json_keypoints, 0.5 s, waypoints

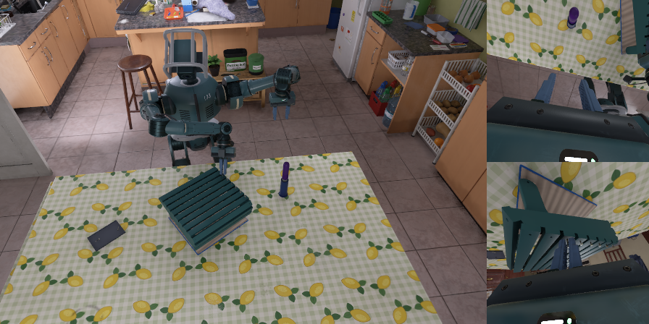R 453 44 194, 56 -22 -80, 43 90 6, 6. L 389 352 404, 0 0 -100, -18 -98 0, 46. Base. Camera 1496 -163 1283, -69 20 -70, 30 95 -2
{"right": {"points": [385.1, 70.0, 290.0, 447.0, 32.1, 193.6, 458.2, 55.5, 195.1]}, "left": {"points": [388.3, 351.8, 523.9, 382.7, 319.5, 403.9, 394.6, 384.0, 403.9]}, "base": [0.0, 0.0, 0.000]}

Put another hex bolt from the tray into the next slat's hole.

{"right": {"points": [386.4, 71.2, 286.7, 449.2, 35.7, 190.3, 457.9, 53.7, 191.4]}, "left": {"points": [388.2, 351.6, 524.0, 382.6, 319.3, 404.0, 394.5, 383.9, 404.0]}, "base": [0.1, 0.2, 0.000]}
